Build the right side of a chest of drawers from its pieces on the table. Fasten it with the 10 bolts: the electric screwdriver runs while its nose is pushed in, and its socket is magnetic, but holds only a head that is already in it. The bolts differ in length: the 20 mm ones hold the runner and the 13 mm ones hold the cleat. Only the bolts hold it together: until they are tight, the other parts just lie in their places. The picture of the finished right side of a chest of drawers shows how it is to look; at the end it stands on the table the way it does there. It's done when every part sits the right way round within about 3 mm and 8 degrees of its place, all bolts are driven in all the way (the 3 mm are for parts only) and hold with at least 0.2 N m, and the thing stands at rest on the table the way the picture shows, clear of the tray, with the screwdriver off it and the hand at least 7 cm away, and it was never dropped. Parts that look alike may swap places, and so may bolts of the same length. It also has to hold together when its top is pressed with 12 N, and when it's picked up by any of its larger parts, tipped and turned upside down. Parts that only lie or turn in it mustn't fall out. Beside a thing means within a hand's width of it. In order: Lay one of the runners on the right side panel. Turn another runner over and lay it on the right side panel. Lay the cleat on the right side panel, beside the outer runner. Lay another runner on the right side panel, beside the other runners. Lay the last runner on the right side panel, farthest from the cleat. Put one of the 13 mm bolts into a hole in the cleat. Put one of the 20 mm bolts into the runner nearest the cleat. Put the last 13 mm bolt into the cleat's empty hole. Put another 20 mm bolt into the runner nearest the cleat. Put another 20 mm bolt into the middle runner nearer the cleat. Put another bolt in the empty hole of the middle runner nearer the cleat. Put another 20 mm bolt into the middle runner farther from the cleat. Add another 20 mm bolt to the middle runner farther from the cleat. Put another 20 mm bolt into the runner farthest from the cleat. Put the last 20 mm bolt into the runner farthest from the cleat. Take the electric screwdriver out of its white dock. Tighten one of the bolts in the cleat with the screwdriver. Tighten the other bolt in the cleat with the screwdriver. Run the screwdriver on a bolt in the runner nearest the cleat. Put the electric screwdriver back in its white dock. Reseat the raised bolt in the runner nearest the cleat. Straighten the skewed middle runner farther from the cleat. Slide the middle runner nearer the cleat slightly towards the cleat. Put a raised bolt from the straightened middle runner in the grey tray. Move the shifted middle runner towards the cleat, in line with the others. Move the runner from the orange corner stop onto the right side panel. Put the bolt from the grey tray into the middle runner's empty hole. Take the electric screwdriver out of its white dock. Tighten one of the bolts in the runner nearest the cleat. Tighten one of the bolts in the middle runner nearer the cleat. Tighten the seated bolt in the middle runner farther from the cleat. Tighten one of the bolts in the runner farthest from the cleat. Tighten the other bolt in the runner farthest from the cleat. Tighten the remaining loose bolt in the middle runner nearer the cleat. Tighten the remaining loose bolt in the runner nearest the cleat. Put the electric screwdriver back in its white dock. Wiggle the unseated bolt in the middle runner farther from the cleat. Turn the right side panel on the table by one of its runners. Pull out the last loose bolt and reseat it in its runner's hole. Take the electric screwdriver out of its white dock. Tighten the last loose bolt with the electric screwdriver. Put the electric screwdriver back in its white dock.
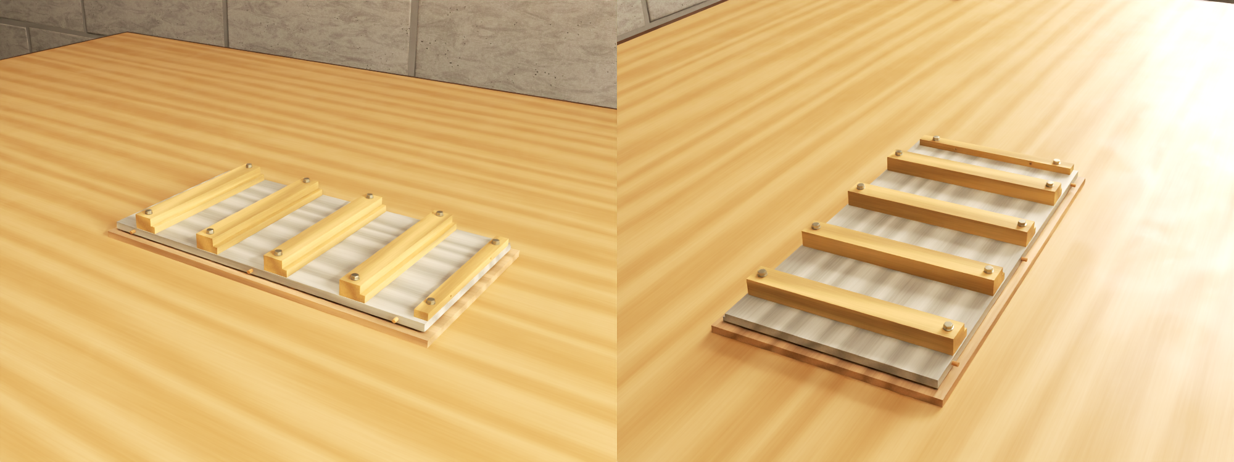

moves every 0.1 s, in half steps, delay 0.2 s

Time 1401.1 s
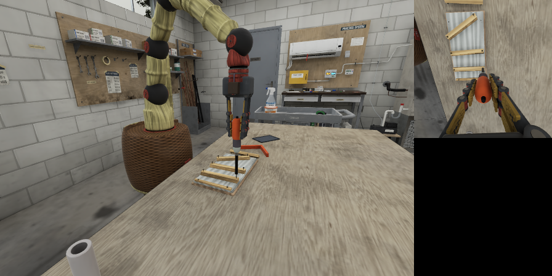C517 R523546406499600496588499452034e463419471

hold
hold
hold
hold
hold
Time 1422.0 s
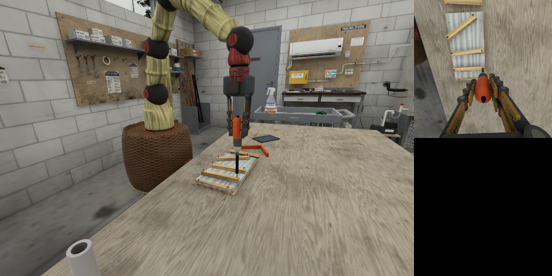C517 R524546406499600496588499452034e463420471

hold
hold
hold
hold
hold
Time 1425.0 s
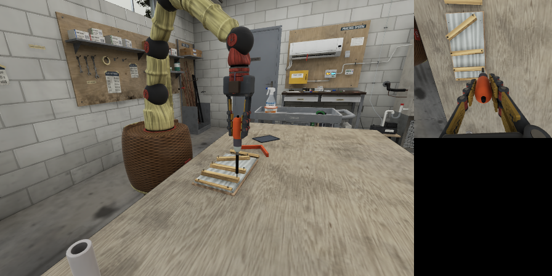C517 R524546406499600496588499452034e463420471

hold
hold
hold
hold
hold
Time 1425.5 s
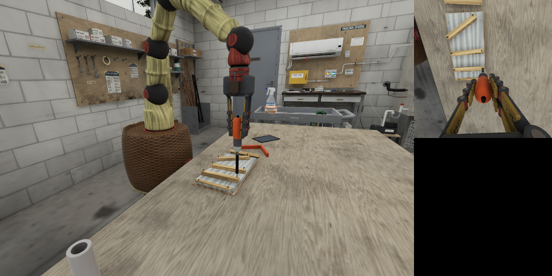C517 R524546406499600496588499452034e463420471

hold
hold
hold
R497494501
R497494503
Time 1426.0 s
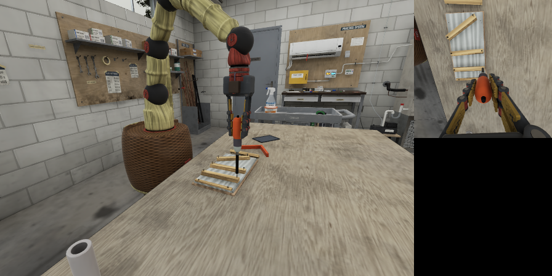C517 R524546406499600496588499452034e463420471

R496496505
R496496505
hold
R497498503
hold
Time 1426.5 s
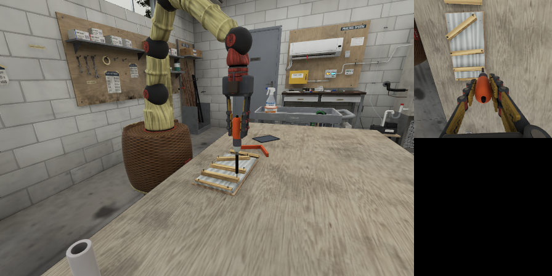C517 R523546406500600495588498452034e462419472

R497498503
hold
R497498501
hold
R499498502
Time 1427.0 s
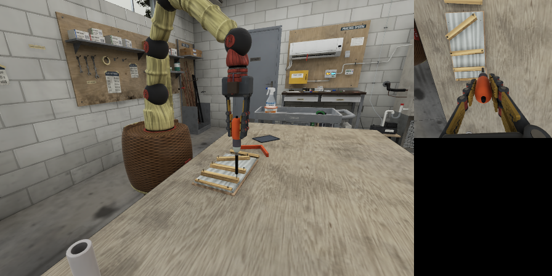C517 R523546406500600495588498452034e462419472

R499498502501500503500
hold
hold
R497498503
hold
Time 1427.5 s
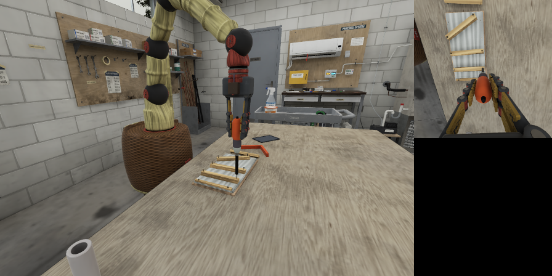C517 R523547406499600496588499452034e463420471

hold
hold
hold
hold
hold
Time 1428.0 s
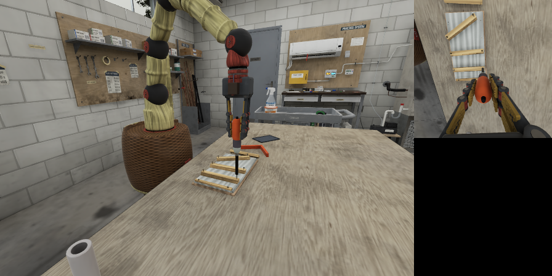C517 R523547406500600496588498452034e463419471

hold
hold
hold
hold
hold
hold
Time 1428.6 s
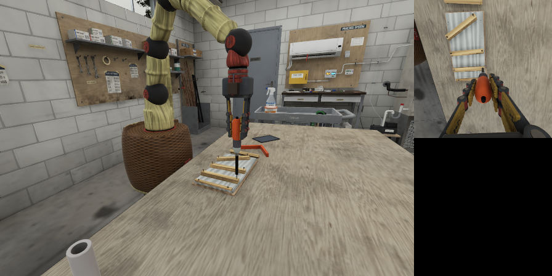C517 R523547406500600496588498452034e463419471

hold
hold
hold
hold
hold
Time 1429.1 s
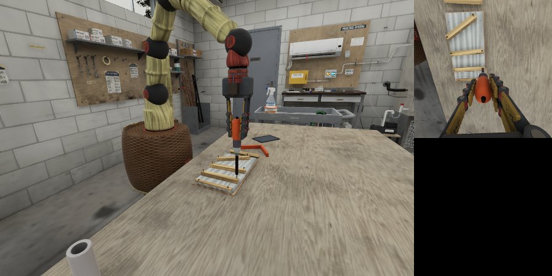C517 R523547406500600496588498452034e463419471

hold
hold
hold
hold
hold
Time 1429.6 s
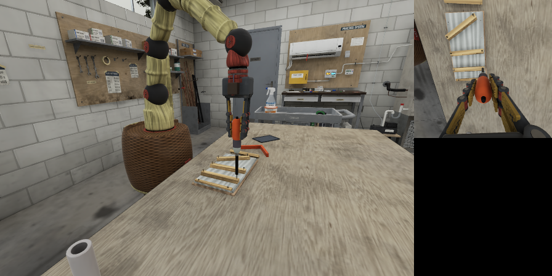C517 R523547406500600496588498452034e463419471

hold
hold
hold
hold
hold
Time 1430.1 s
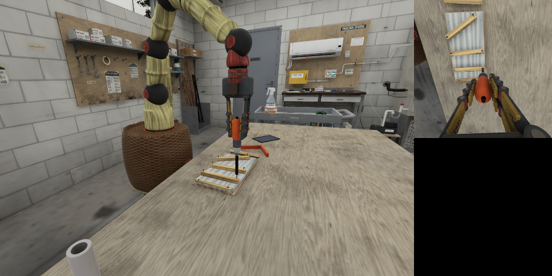C517 R523547406500600496588498452034e463419471

hold
hold
hold
hold
hold
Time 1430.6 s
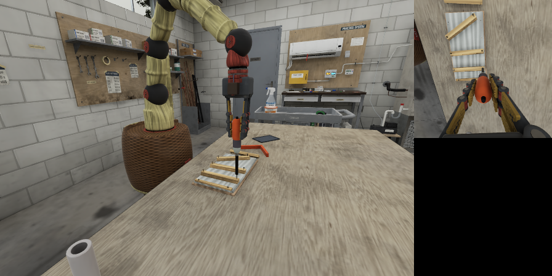C517 R523547406500600496588498452034e463419471

hold
hold
hold
hold
hold
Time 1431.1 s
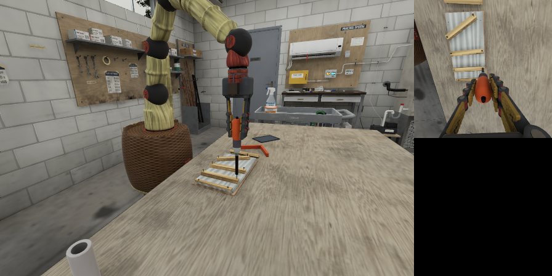C517 R523547406500600496588498452034e463419471

hold
hold
hold
hold
hold
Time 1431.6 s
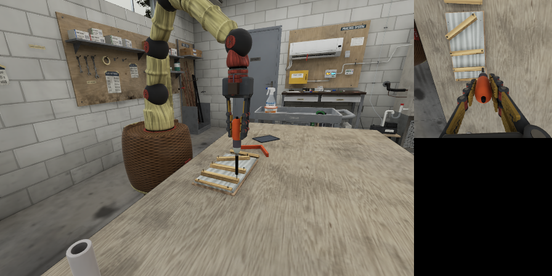C517 R523547406500600496588498452034e463419471

hold
hold
hold
hold
hold
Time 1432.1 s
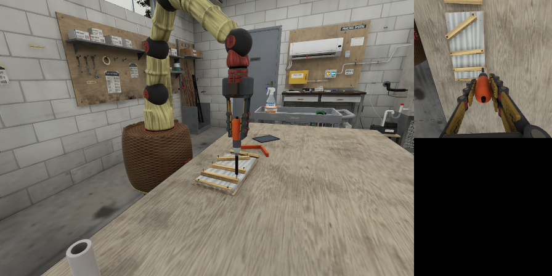C517 R523547406499600496588499452034e463420471

hold
hold
hold
hold
hold
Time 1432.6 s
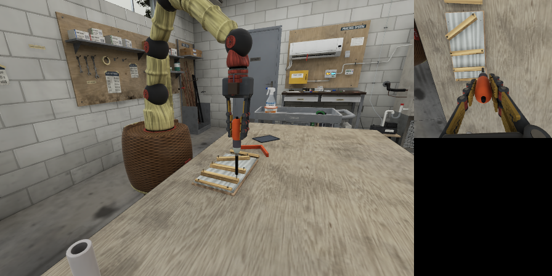C517 R523547406499600496588499452034e463420471

hold
hold
hold
hold
hold
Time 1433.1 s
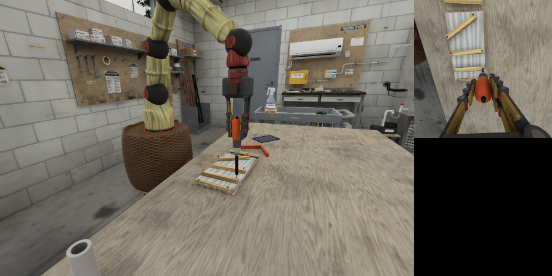C517 R523547406499600496588498452034e463419471

hold
hold
hold
hold
hold
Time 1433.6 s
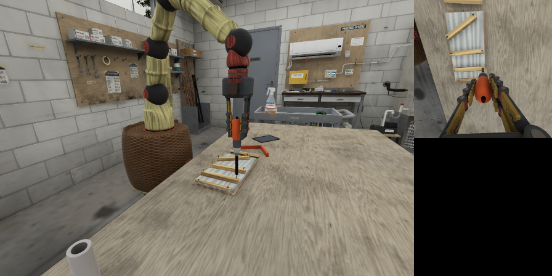C517 R523547406499600496588499452034e463420471

hold
hold
hold
hold
hold
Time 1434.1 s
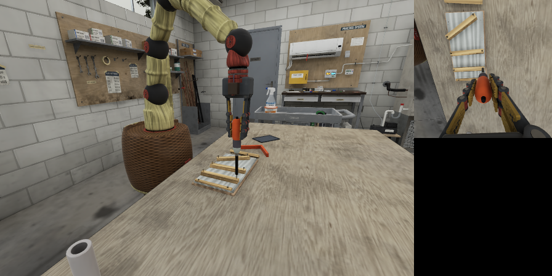C517 R523547406499600496588499452034e463420471

hold
hold
hold
hold
hold
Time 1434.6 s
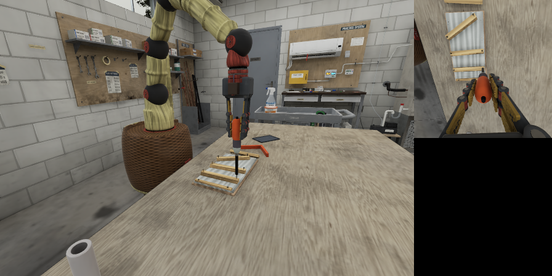C517 R523547406499600496588499452034e463419471

hold
hold
hold
hold
hold
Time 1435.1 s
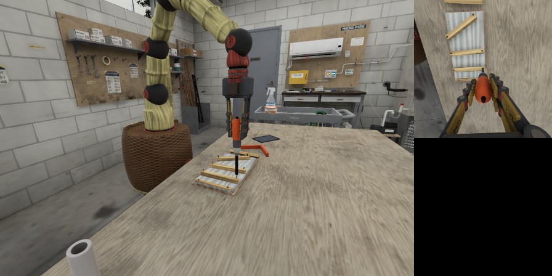C517 R523547406499600496588499452034e463420471

hold
hold
hold
hold
hold
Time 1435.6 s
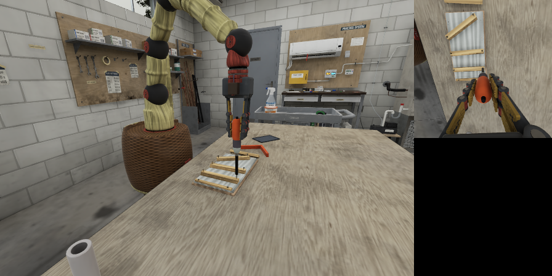C517 R523547406499600496588499452034e463420471

hold
hold
hold
hold
hold
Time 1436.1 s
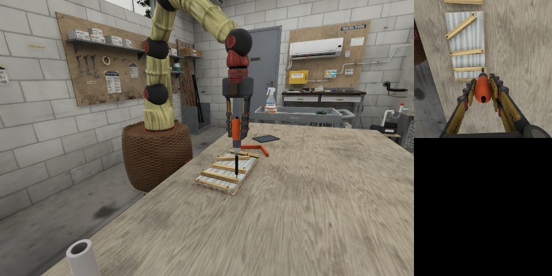C517 R523547406499600496588499452034e463420471

hold
hold
hold
hold
hold
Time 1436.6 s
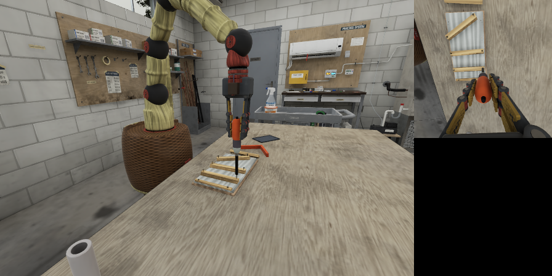C517 R523547406499600496588499452034e463420471

hold
hold
hold
hold
hold
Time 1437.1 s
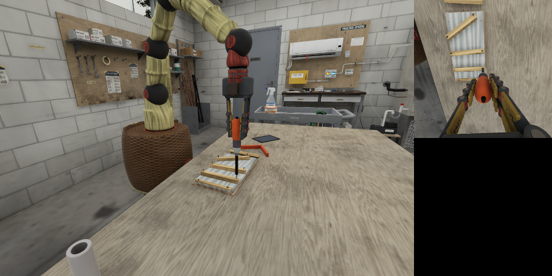C517 R523547406499600496588499452034e463420471

hold
hold
hold
R495496502499500497500
R487496506498500493500
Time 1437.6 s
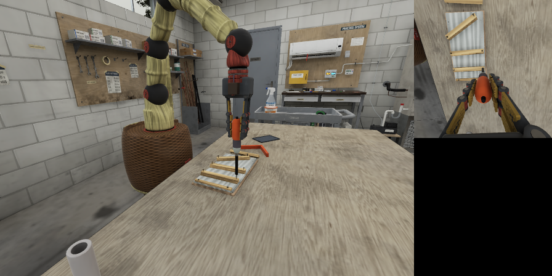C517 R523547406499600496588499452034e463420471

R477496509497500486500
R468496511494500476500
R462498511494500472500
R458502510494500472500
R460502508495500474500
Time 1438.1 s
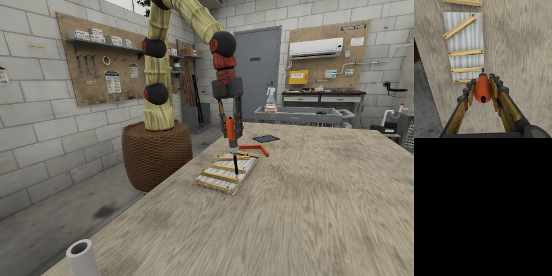C517 R518547407513599492587485453034e456416475

R465504508494500476500
R471500508496500481500
R480494507498500489500
R490490505
R497486501
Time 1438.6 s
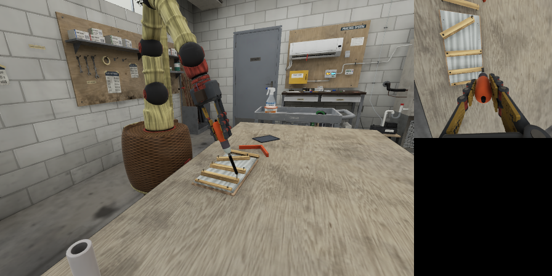C517 R509549409534593488581464454034e445414482

R502480501499500504500
R504474501500500504500
R504474501500500504500
R502478501500500504500
R499484502
